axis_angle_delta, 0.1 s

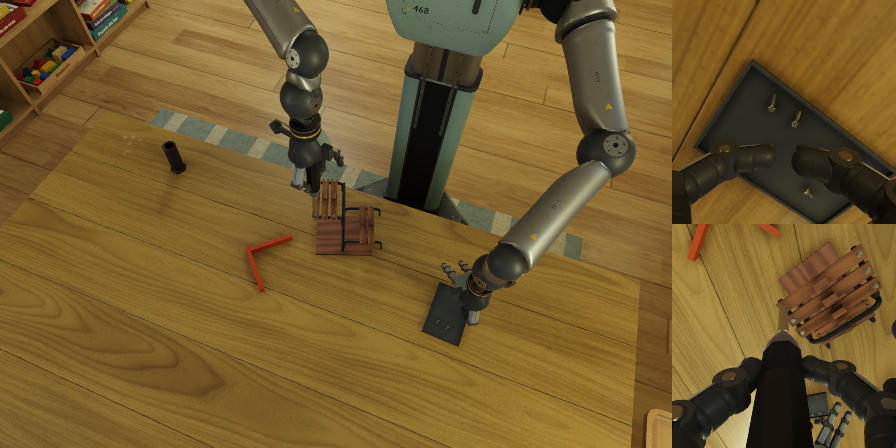R 537 -157 323, 1 6 -100, -98 19 0, 21, tips 0 -22 144, 23 77 145, 0 17 145, -23 78 145. L 561 252 38, -10 -5 -99, 86 50 -11, 9, tips 0 14 129, 23 -103 129, 0 -12 131, -23 -103 129. Base. Camera 1106 123 1143, -50 -20 -85, -37 93 0

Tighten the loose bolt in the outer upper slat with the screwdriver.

right position: 0.0 0.0 -0.1; gripper: 0.6; thumb: 0.0 2.0 -0.8; middle: 0.0 -3.0 -1.6; ring: 0.0 0.1 0.0
left position: 0.0 0.0 0.0; gripper: 0.9; thumb: 0.0 0.0 0.0; index: 0.0 0.0 0.0; middle: 0.0 0.0 0.0; ring: 0.0 0.0 0.0
base: 0.0 0.0 0.0
